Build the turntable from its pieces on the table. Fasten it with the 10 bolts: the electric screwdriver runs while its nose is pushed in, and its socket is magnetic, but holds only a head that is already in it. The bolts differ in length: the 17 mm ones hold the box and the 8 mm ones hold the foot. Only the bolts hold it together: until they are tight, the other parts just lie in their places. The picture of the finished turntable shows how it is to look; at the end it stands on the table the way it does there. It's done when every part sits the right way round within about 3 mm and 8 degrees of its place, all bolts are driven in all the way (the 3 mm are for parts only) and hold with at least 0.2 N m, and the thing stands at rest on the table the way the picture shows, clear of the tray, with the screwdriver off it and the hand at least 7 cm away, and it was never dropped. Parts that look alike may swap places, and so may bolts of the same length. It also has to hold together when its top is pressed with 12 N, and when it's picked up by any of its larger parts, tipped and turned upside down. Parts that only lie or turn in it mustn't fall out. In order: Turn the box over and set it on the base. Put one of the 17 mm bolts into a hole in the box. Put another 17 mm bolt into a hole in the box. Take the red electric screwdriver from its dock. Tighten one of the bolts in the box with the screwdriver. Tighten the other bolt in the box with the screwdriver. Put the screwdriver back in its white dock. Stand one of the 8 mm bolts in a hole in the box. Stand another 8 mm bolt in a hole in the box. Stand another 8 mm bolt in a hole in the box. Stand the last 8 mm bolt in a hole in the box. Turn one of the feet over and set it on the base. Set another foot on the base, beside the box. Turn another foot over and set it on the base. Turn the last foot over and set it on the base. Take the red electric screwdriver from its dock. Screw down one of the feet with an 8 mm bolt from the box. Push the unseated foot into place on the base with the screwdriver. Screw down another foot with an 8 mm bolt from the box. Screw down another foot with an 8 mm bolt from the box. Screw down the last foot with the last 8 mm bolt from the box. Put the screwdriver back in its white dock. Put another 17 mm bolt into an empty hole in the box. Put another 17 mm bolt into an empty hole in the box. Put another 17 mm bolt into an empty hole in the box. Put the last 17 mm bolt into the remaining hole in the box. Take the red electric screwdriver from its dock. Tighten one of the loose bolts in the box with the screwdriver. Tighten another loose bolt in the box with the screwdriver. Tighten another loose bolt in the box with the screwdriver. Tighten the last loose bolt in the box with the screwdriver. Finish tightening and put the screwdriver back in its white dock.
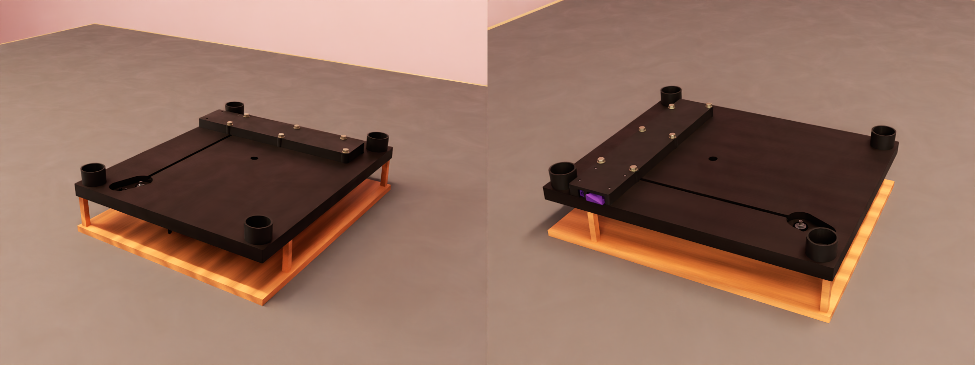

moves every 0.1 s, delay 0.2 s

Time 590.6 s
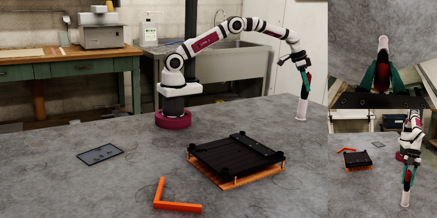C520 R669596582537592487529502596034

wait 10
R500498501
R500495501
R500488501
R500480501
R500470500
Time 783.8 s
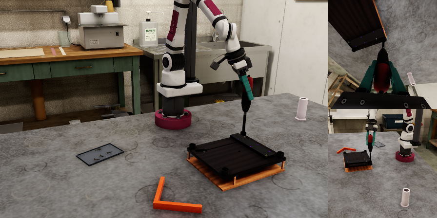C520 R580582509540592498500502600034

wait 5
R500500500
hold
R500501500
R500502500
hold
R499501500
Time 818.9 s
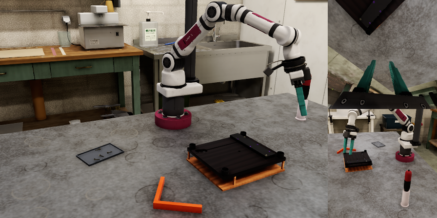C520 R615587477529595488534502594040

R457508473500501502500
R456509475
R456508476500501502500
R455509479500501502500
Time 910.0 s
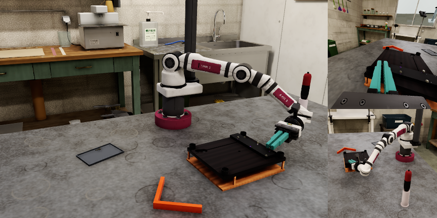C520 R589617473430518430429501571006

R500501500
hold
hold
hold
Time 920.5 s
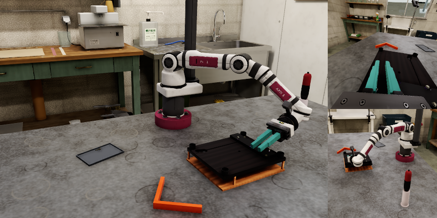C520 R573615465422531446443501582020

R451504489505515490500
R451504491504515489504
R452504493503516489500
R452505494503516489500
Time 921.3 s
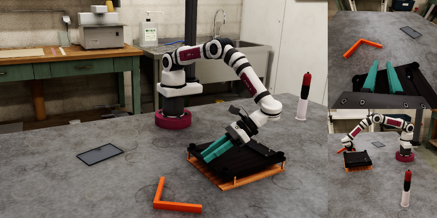C520 R530618457422562489487502599029

R452504506499516489500
R452504508499515489504
R453504511498515489500
R453504514497516489500
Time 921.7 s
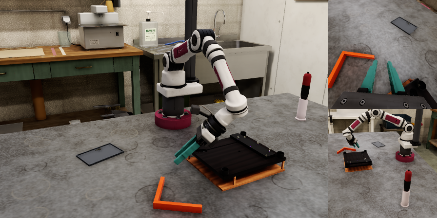C520 R509620458434575506511503599033

R454504515497516489500
R456504517496515489500
R457504519496516489500
R457504521495516490500
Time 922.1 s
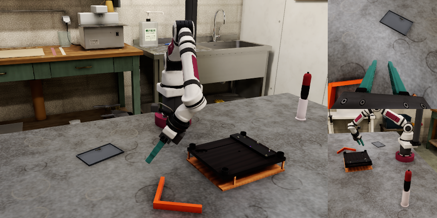C520 R488622464451586516535503594033

R458504523494516490500
R459504525494516490500
R461504527493516491500
R462504529492516492500
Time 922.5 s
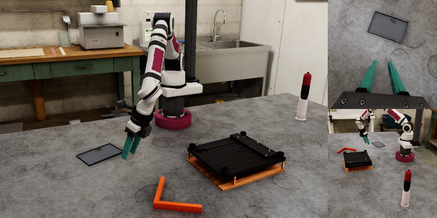C520 R469623473471594518557502582033

R463505531492516492500
R465505532491516492500
R468504533491516493500
R471504533492516494500
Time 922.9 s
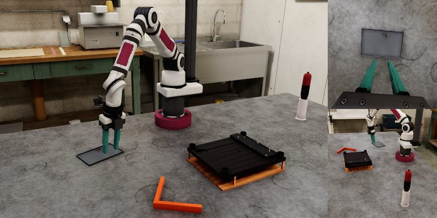C520 R452625486488599510576502565033

R477503528493513496500
R485502520495508497500
R492501511497504499500
hold
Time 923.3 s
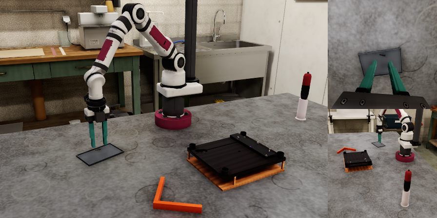C520 R441626498497600500588502548033

hold
R500500500501500500500
R500500500
hold
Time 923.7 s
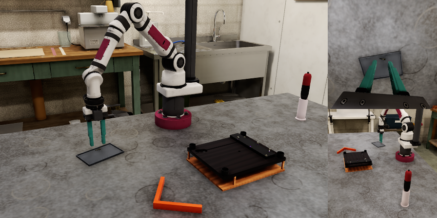C520 R439626501498600497589503545033

hold
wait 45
R500500500500500500492
R500502500
R500504500500499500500
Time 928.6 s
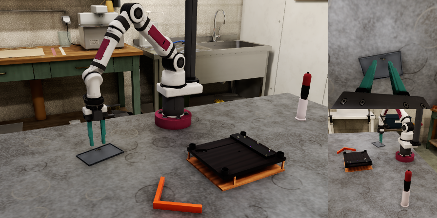C520 R439626501498600498589502545033

R500506500500498500500
R500508500
R500509500500499500500
R500509500
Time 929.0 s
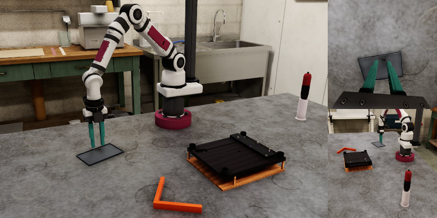C520 R439628501498600498589502546025

R500508500
R500506500
R500504500
R500502500
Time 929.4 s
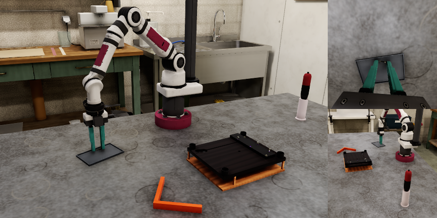C520 R439632501499600498588502547025

hold
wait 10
R500500500500500500497
hold
hold
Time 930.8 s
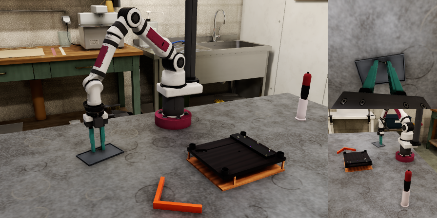C520 R439633501498600498588502547025

R500500500500500500497
hold
R500500500500500500497
hold
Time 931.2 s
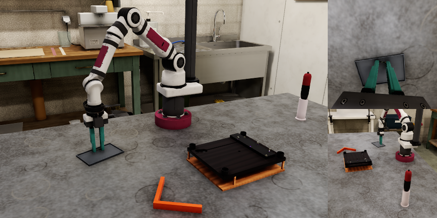C520 R439633501498600498588502547020

R500500500500500500497
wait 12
R500498500
R500497500
R502495498
R503495496
R503498495
R503501495
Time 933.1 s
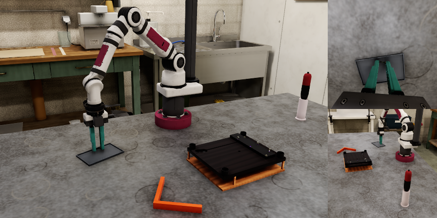C520 R439632500498600498588502547020

R503503497
R502505499
R500504500
R500502500500500500505
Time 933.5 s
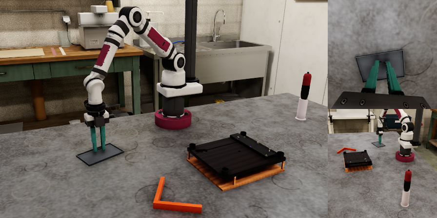C520 R440632498498600498588502547020

R500501500
hold
hold
hold
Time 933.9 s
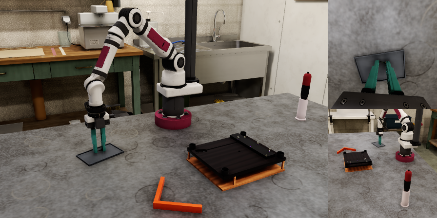C520 R440633498498600498588502547021

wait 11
R500499500
R500497500
R500493500
R500489500
R500486500500501500500
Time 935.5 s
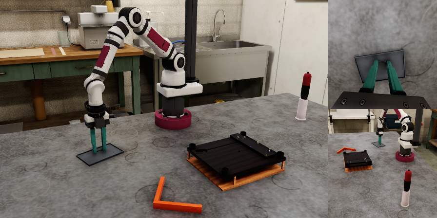C520 R440632498498600498588502547025

R500486500500504500500
R501488500499509499500
R501492501498517499500
R501497502498524499500
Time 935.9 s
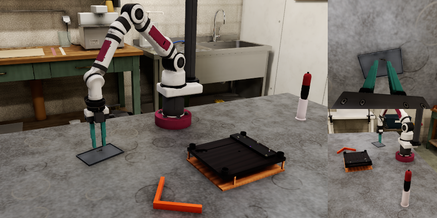C520 R440627498498600498589503546025

R501500502498530500500
R501500502498532500504
R502501501498533500500
R502502502498533500500
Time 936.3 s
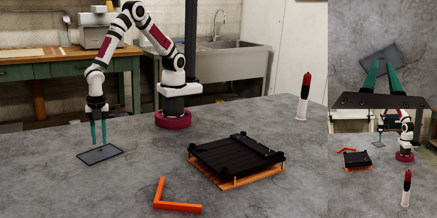C520 R440625499498600495599503511025

R502501502497533500500
R502501502497533501497
R502501502498534501500
R502501502498533501500
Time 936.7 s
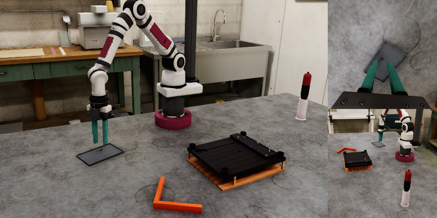C520 R440625500495600493592502462029

R501501502498531502500
R501501501499526502500
R501501501499519501500
R501500501499511500500
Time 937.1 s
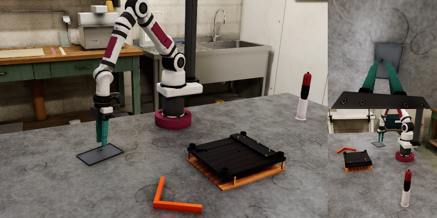C520 R440625501490599494567502426026

R500500500500504500500
hold
hold
hold
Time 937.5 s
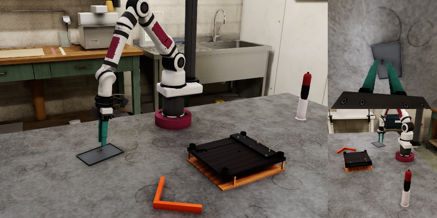C520 R440626502487599495547502412026

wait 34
R500500500500501500487
R500502499
R499505498500502500500
R498508498500502500500
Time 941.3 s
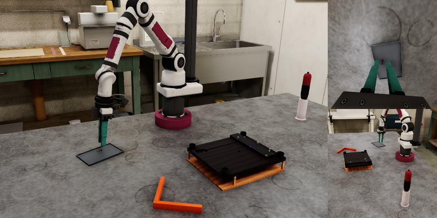C520 R440626502487599496546502411015

R498509499500502500500
R499509500
R500509500
R500507500
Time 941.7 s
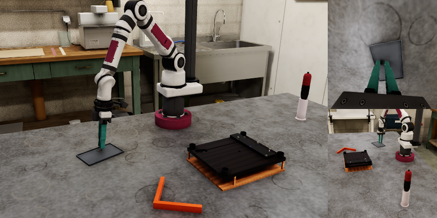C520 R440629501487599496544502410013

R500505500
R500504500
hold
hold
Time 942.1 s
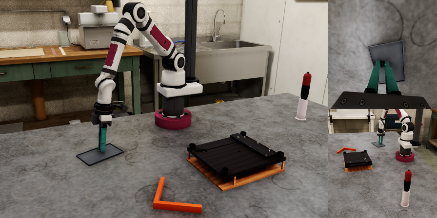C520 R440632501487599496544502410013

R500500500500500500487
hold
hold
hold
hold
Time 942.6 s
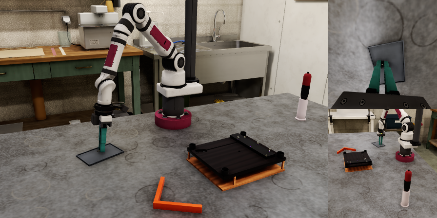C520 R440633501487599496544502410006

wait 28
R500497500
R501492499
R505487495501500498500
R511484488502499495500
R521486479504498491500
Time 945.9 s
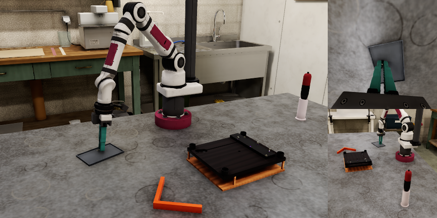C520 R440631501487599496544502410006

R532489471506498488500
R538492468506498487500
R541493468506497486500
R544493469507497485500
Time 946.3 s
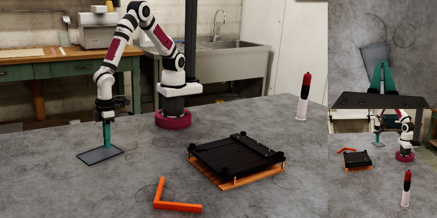C520 R449625493498600503546503411006

R546493471507498485500
R547494475507498485500
R548495478507497485500
R551495480507497485500
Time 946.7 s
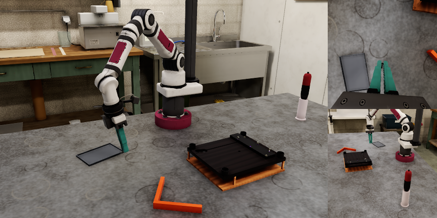C520 R467622479518597514550504413006

R552494483507498486500
R553494486508498486500
R554494488508498486500
R554494491508498486500
